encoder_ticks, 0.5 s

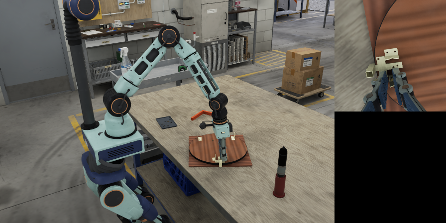R joints 5 41 -27 113 38 29 143, 448 -214 803, 8 -3 -100, 38 92 0, 13. Torso joints 332. Base. Camera -314 -1274 1635, 38 83 -41, 90 -44 -6
2109,2514,1740,3338,2485,2383,3673,13,332,0,0,2048

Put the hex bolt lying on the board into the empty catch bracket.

2095,2482,1730,3348,2450,2398,3644,17,332,0,0,2048
